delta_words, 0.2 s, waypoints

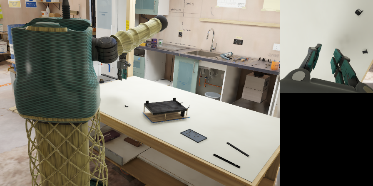R -131 620 2113, 0 100 0, -74 0 -67, 40. Base. Camera 800, 1 34 94, 100 -4 0

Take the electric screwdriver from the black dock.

R left 92 up 24 away 1 cw 8 open 8
